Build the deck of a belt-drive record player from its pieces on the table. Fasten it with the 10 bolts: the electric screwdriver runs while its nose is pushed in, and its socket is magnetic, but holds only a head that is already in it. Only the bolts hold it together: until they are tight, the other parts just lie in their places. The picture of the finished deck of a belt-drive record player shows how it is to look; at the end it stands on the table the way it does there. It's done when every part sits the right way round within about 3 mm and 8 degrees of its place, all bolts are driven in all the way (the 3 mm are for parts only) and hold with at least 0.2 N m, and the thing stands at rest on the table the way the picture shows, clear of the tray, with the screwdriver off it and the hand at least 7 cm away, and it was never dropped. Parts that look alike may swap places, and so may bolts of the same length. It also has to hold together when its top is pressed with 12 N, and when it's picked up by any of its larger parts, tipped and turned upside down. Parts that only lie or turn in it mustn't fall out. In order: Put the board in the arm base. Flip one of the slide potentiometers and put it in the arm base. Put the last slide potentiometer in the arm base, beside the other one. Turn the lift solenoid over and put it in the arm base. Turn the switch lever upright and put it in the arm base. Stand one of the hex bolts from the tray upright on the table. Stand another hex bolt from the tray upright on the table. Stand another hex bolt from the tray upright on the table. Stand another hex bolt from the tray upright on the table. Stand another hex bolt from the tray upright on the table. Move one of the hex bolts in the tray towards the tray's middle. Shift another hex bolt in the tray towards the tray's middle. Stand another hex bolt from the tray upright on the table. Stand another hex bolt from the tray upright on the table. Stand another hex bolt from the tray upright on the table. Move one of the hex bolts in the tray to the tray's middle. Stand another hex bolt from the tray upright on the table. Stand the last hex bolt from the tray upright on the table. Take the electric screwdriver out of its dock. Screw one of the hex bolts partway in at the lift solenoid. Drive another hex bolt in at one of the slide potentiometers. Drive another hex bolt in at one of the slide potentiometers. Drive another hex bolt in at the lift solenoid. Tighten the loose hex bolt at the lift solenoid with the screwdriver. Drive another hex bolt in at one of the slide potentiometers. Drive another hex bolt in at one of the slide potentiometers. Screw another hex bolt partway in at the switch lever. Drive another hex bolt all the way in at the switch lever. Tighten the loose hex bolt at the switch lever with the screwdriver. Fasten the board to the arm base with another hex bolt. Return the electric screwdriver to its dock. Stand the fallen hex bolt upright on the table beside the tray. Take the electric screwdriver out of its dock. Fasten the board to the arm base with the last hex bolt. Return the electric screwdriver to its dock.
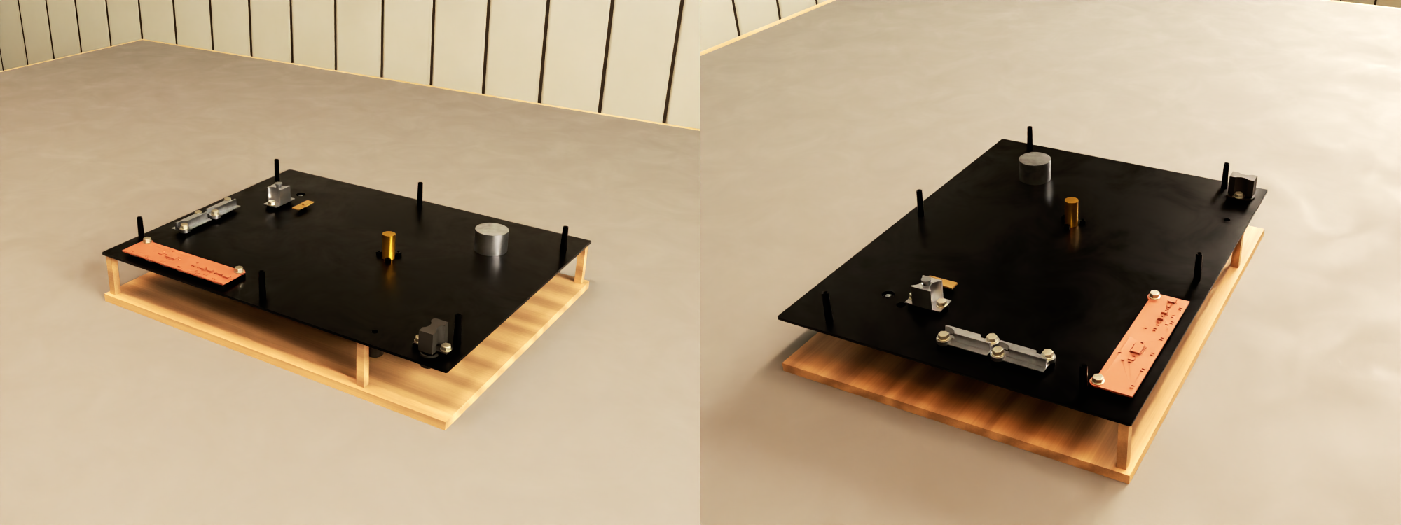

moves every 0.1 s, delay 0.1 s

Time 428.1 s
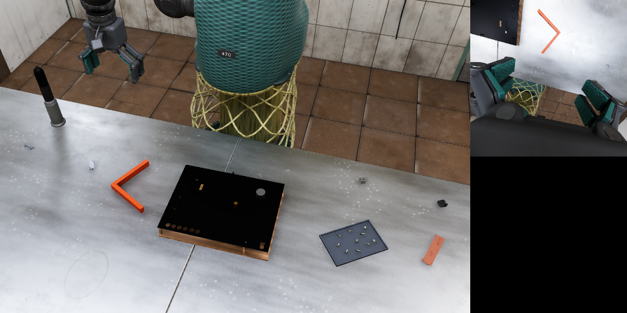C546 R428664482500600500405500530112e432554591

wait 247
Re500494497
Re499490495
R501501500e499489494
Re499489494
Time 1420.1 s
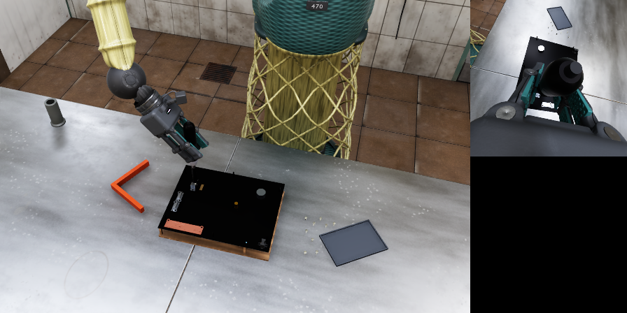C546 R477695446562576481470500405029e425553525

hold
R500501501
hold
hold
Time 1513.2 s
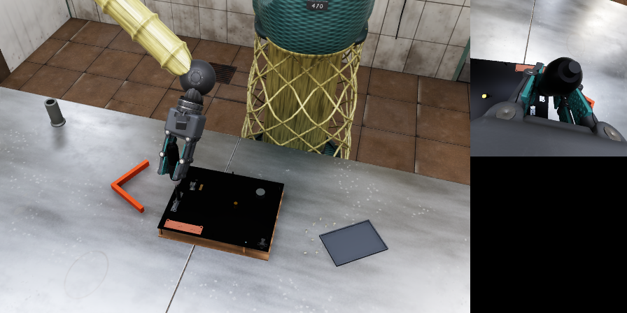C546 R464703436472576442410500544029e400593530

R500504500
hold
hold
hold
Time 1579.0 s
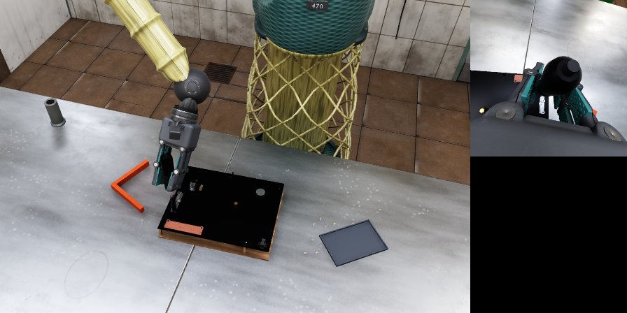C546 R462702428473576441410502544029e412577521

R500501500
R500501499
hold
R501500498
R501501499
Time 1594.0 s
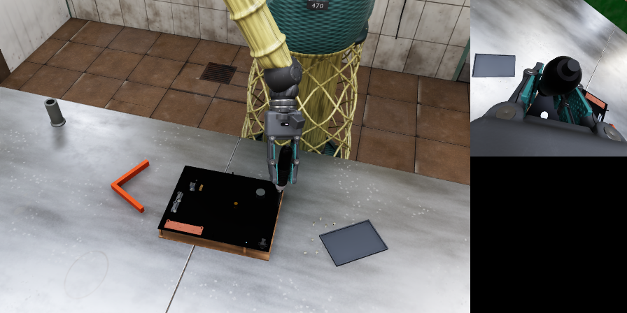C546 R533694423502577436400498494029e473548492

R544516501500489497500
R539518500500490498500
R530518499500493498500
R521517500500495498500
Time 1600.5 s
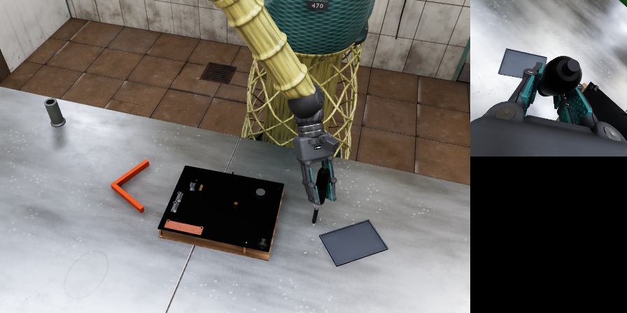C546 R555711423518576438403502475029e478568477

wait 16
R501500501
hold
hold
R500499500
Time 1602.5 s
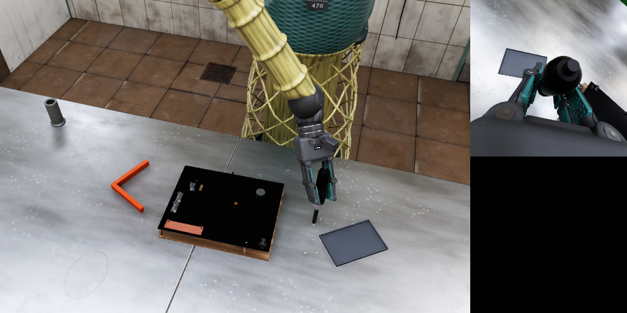C546 R555711423518576438403502475029e479568476

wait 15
R500500501
R500501501
R500501500
hold
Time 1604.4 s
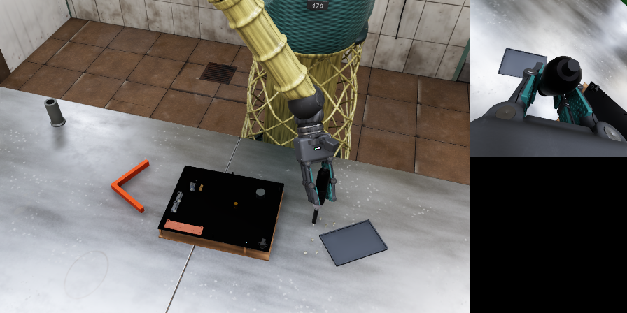C546 R555712423518576438403502475029e479569476

hold
hold
hold
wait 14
R500500501500502500500
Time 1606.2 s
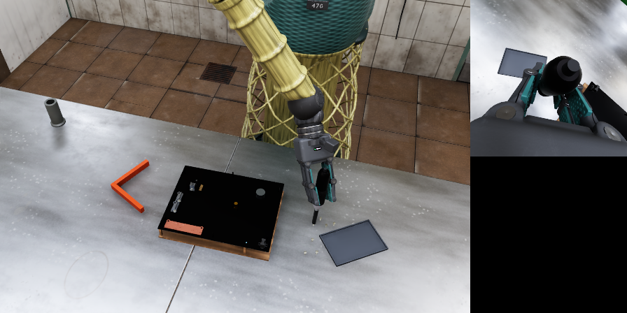C546 R555712423518576438403502475029e479569476

R500500501500504500500
R500500500500506500500
R500500500500508500500
R500500500500509500500
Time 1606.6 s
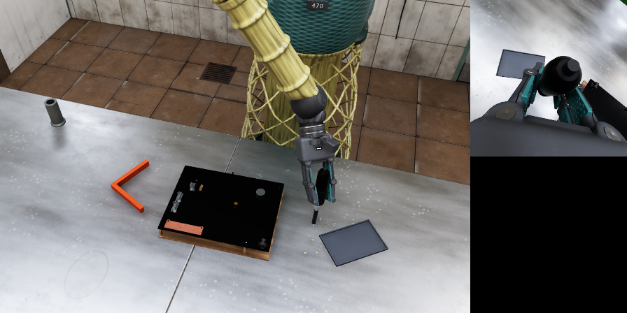C546 R555712423513576437402502482029e480569476

R501500501500509500500
R500500500500509500500e508503497
R500500500500509500500
R500500500500509500500
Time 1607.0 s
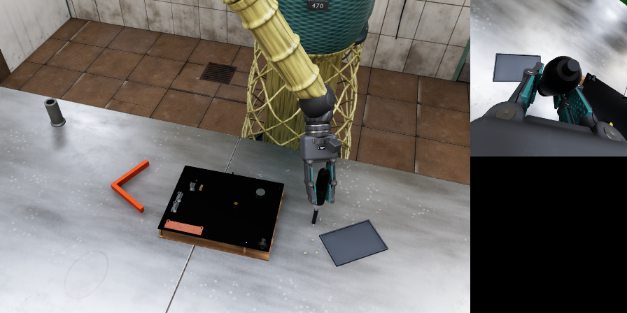C546 R555712423504576436400502495029e485569475

R500500501500509500500
R500500501500510500500
R500500500500510499500
R500500500500509499500
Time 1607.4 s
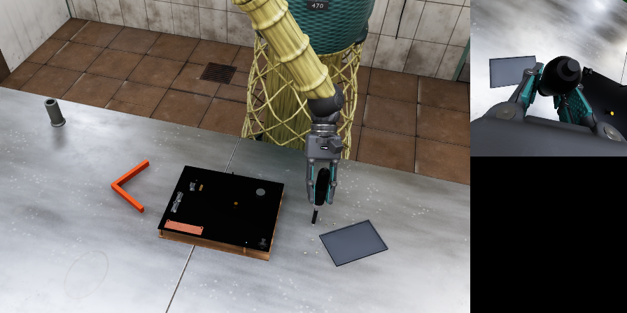C546 R554712423495576436400501510029e490569474

R500500500500509499500
R500500500500508500500
R501500500500507500500
R500499500499507499500
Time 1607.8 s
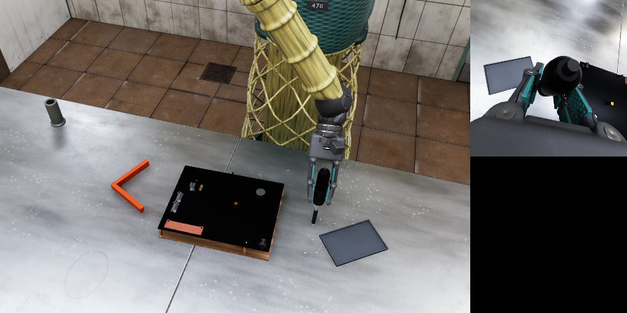C546 R554712423487577437402501522029e494569473

R500498501499506500500
hold
R500499500500501500500
hold
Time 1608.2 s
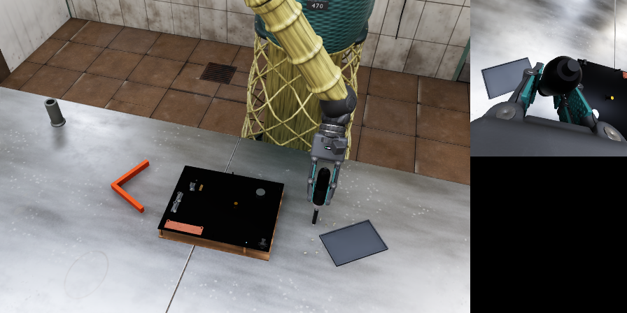C546 R554712423483576437404502528029e496570472

hold
R500499501
hold
hold
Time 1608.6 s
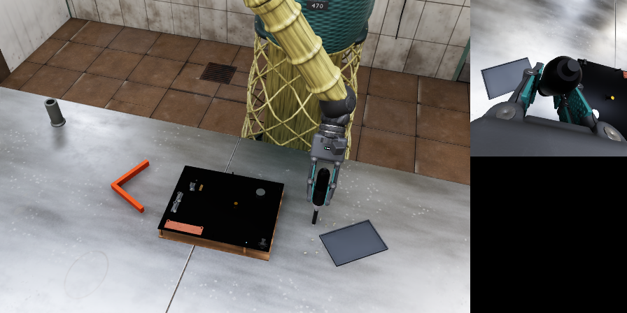C546 R554712423483576438404502529029e496570472

hold
hold
hold
hold
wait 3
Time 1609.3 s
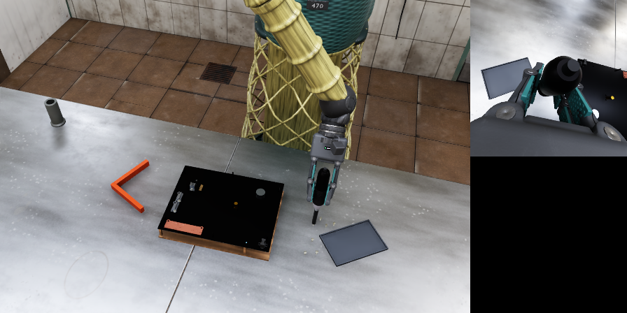C546 R554712423483576438404502529029e496570472

hold
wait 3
R501500501
hold
hold
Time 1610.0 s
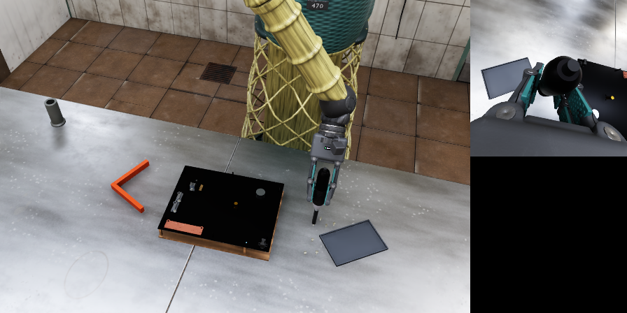C546 R554712423483576438404502529029e496570472

hold
hold
hold
hold
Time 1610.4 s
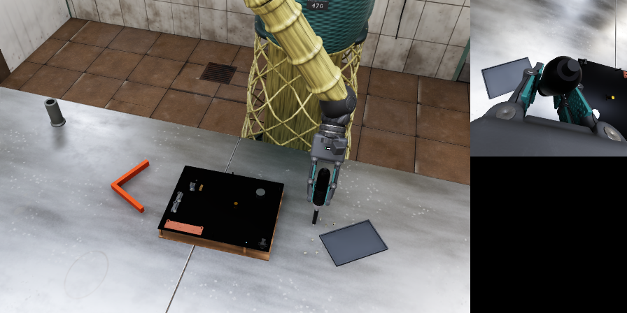C546 R554712423483576438404502529029e496570472

hold
hold
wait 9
R500500500
hold
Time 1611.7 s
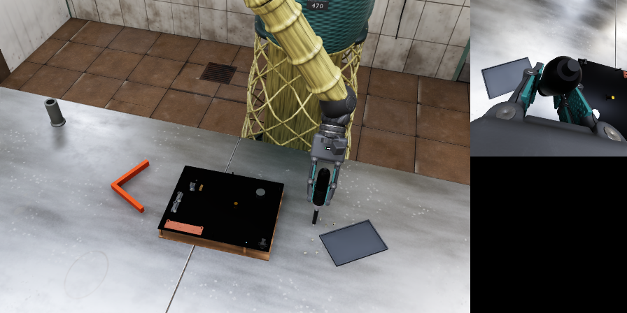C546 R554712423483576438404502529029e496570472

hold
hold
hold
hold
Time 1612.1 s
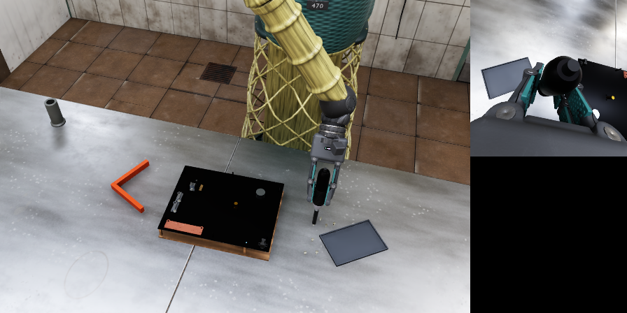C546 R554712423483576438404502529029e496570472

hold
hold
hold
hold
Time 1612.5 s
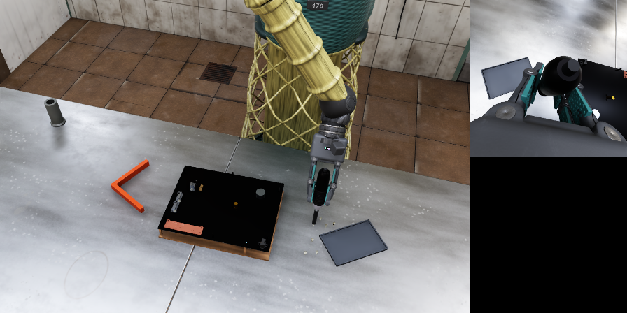C546 R554712423483576438404502529029e496570472

hold
hold
hold
hold
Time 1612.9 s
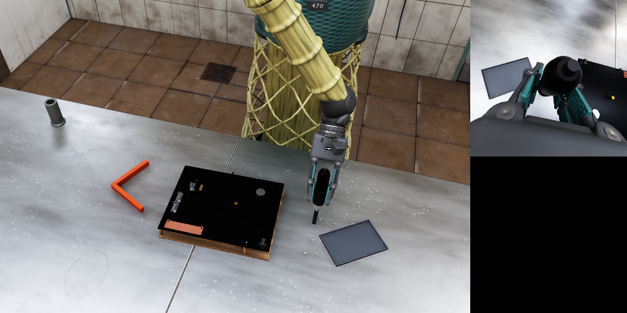C546 R554712423483576438404502529029e496570472

hold
hold
hold
hold
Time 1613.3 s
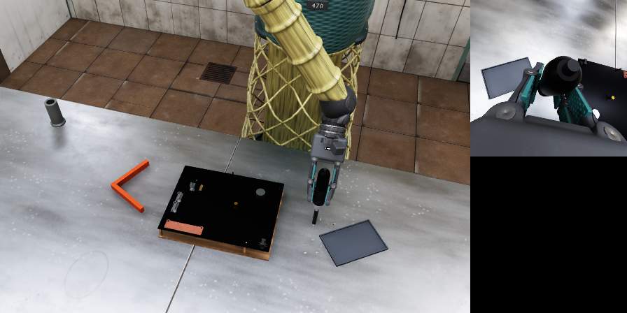C546 R554712423483576438404502529029e496570472

hold
hold
hold
hold
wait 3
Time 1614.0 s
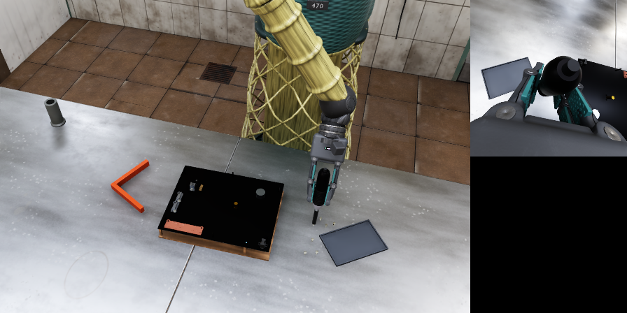C546 R554712423483576438404502529029e496570472

hold
hold
hold
R500498500
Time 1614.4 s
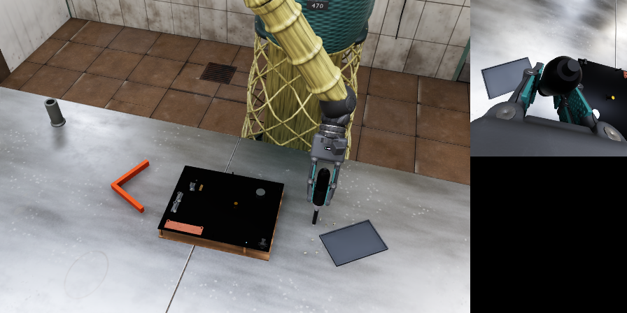C546 R554712423483576438404502529029e496570472

R500495501e497499501
R500491501
R501488501
R499484502500501500500
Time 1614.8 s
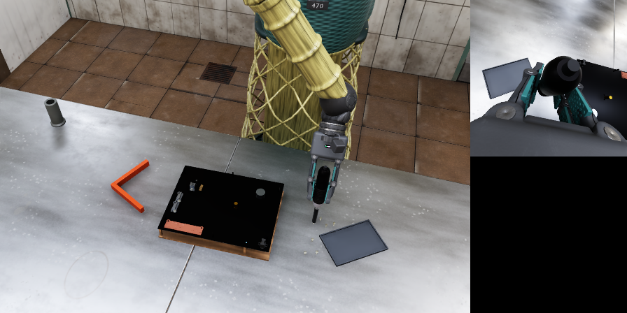C546 R554710423483576438404502529029e495569472

R493482503500502500500
R482479506500505500500
R468477511500510500500
R458477514500513500500e474480518
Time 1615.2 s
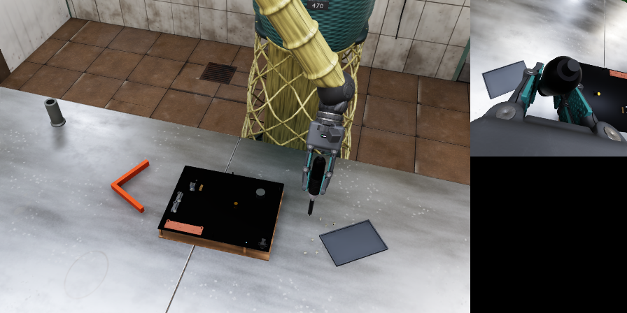C546 R549703425480576439406502534029e492563476

R454481516500514500500
R452484516500515501500
R450486516500516501500
R450488517500516501500e470490517
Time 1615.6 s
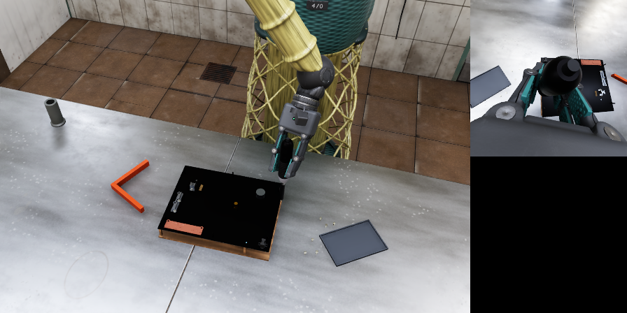C546 R529695432468576444415502552029e480555484

R449490517500516500500
R448493517500516500500
R446494516500516501500
R447496517501516501500
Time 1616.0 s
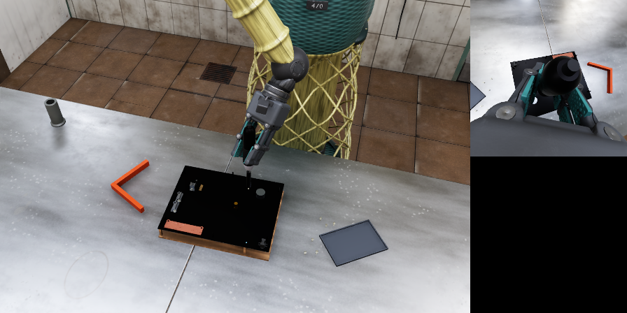C546 R507691439456576453429503570029e467551492

R448499518500516501500e470500517
R449503517500516501500
R451506516500515501500
R459508513500513500500
